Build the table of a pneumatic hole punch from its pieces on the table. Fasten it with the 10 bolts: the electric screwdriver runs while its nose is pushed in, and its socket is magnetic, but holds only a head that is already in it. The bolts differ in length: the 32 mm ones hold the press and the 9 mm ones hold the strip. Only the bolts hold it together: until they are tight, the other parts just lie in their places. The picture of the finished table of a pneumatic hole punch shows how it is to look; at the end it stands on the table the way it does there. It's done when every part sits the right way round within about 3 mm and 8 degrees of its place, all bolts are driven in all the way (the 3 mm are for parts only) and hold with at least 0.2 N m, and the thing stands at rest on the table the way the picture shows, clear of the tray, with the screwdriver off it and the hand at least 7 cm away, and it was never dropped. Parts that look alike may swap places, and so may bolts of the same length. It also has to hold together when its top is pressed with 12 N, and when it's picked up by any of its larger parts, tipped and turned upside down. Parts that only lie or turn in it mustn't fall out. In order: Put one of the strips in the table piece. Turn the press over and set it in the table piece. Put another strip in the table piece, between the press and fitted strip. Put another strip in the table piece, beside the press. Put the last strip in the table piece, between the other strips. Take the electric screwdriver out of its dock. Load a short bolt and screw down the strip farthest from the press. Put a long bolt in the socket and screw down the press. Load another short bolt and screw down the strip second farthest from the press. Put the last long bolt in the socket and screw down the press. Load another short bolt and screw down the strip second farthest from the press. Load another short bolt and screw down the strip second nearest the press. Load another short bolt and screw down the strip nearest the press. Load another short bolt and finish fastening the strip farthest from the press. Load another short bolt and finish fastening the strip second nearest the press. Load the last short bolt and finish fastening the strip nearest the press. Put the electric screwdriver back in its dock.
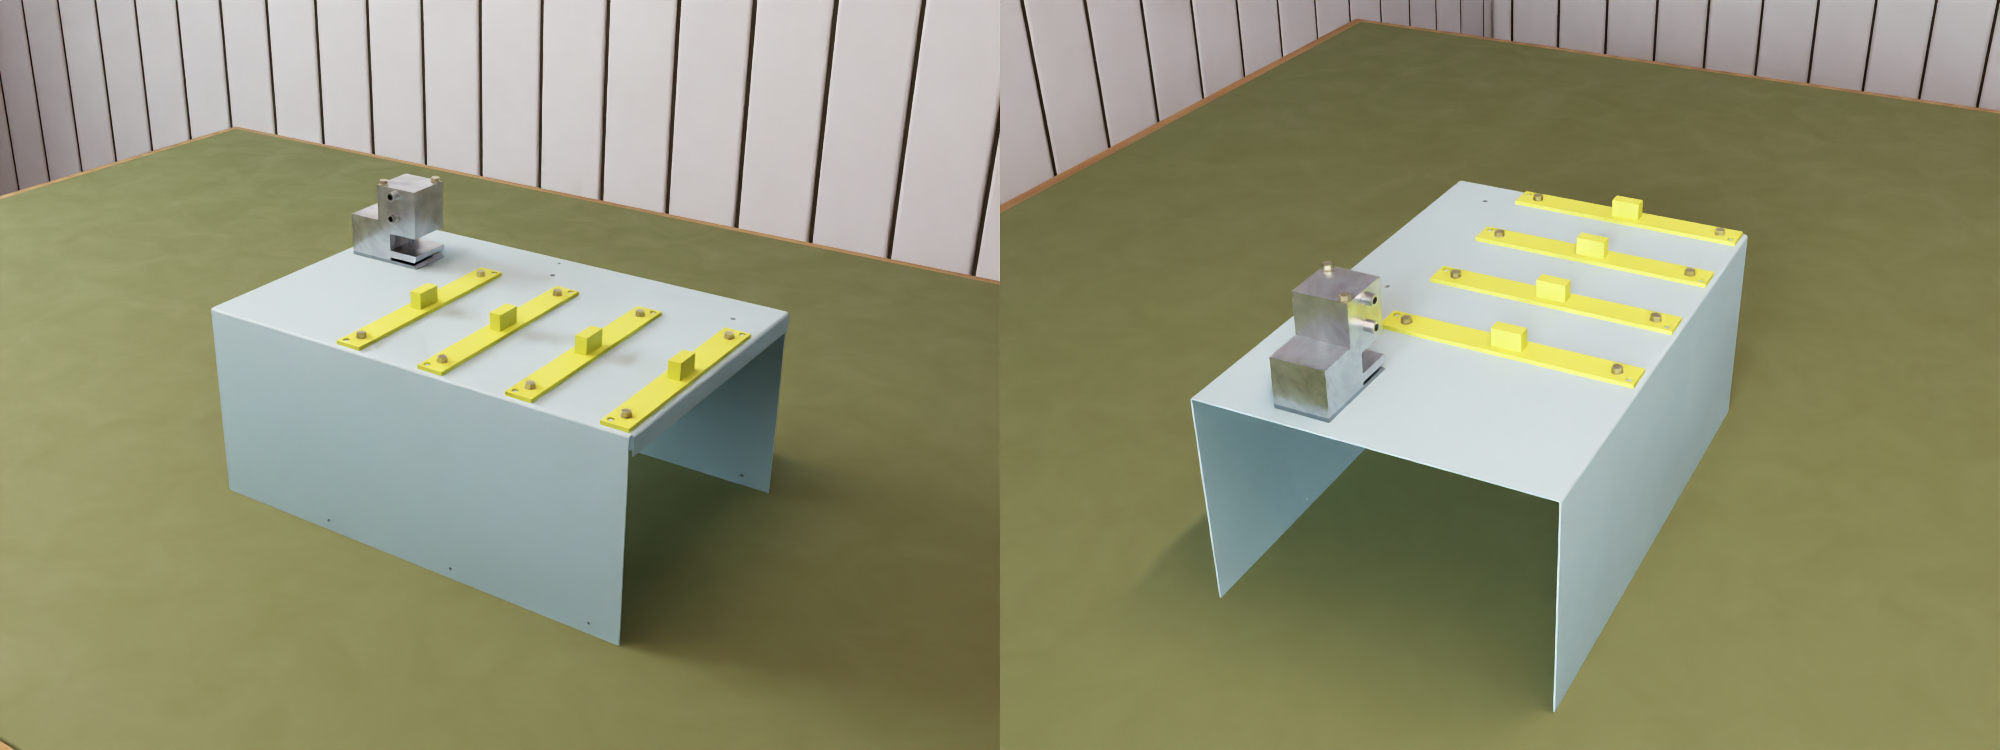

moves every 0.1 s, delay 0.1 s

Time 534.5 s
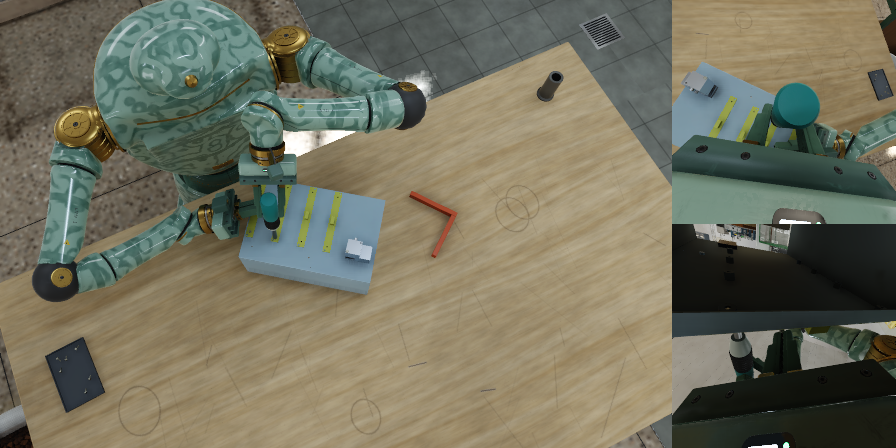C572 R461793362596476516494539592002e357773313 L465770346498579438400496498032e533747398

hold
hold
hold
hold
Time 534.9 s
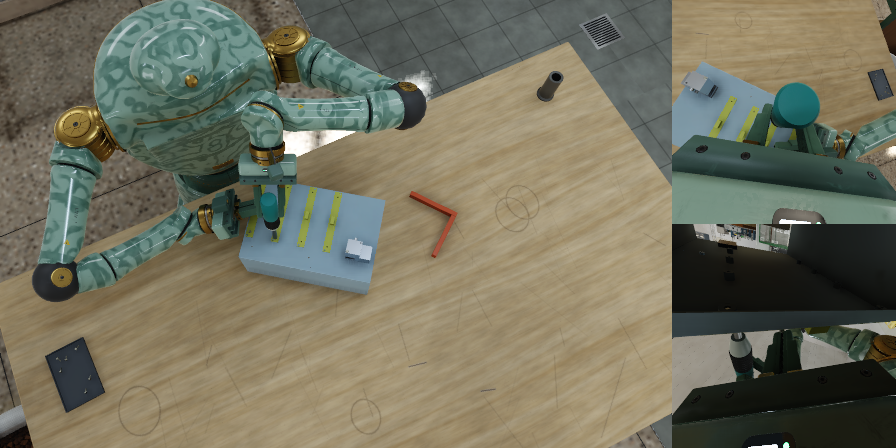C572 R461793362596476516494539592002e357773313 L464770347498579438400496498033e533747398

hold
hold
hold
hold
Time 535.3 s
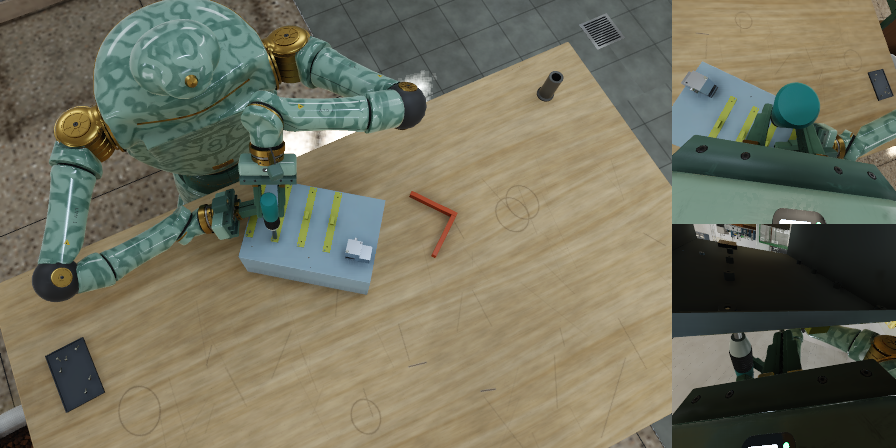C572 R461793362596476516494539592002e357773313 L464770347498579438400496498033e533747398

hold
hold
hold
hold
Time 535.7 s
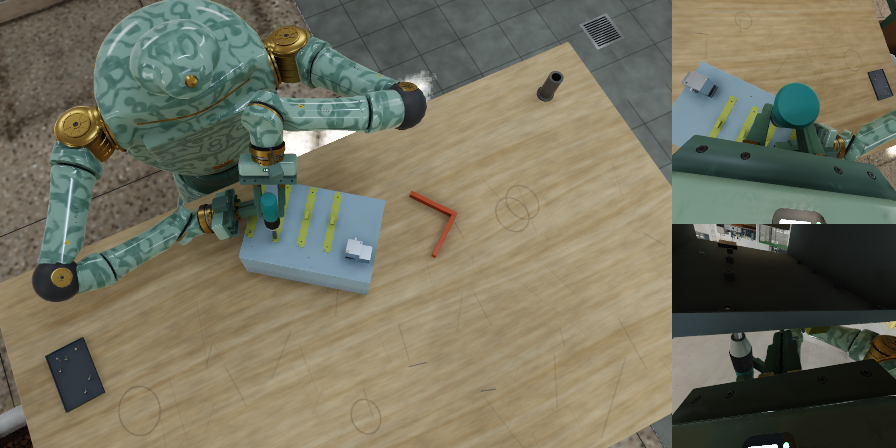C572 R461793362596476516494539592002e357773313 L464770347498579438400496498033e533747398

hold
hold
hold
hold
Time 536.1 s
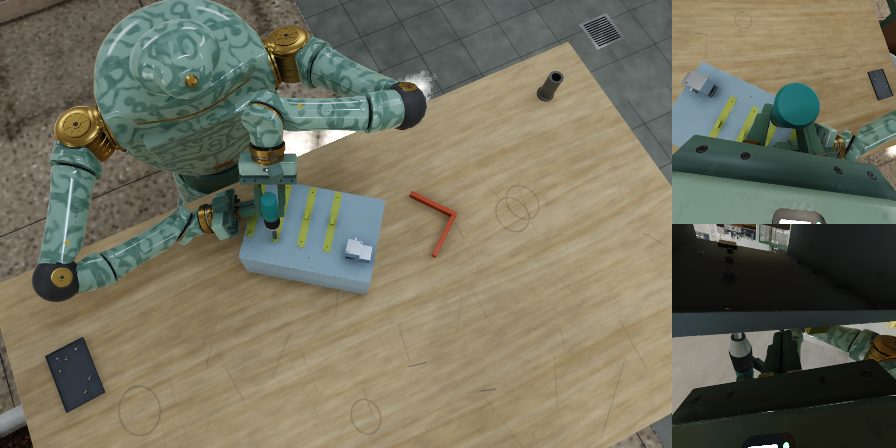C572 R461793362596476516494539592002e357773313 L464770347498579438400496498033e533748398

hold
hold
hold
hold
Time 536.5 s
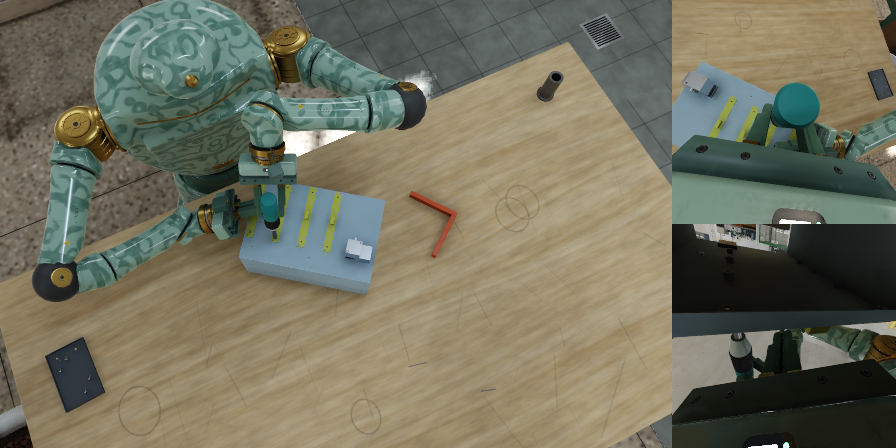C572 R461793362596476516494539592002e357773313 L464770347498579438400496498032e533747398

hold
hold
hold
hold
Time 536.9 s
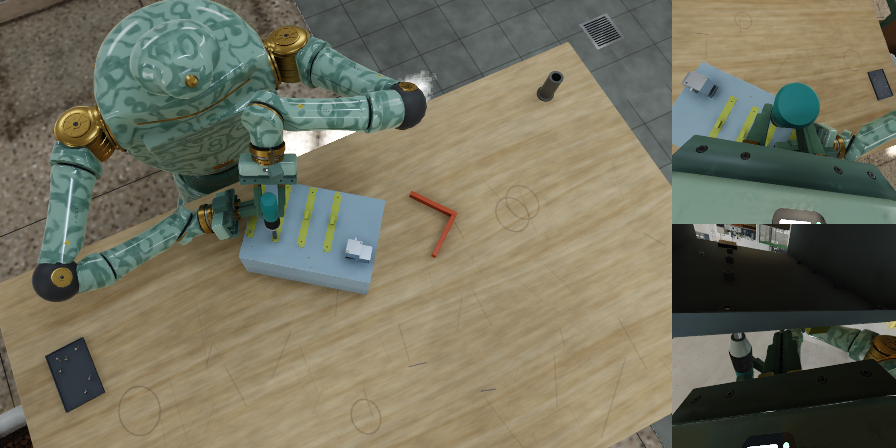C572 R461793362596476516494539592002e357773313 L464770347498579438400496498033e533747398

hold
hold
hold
hold
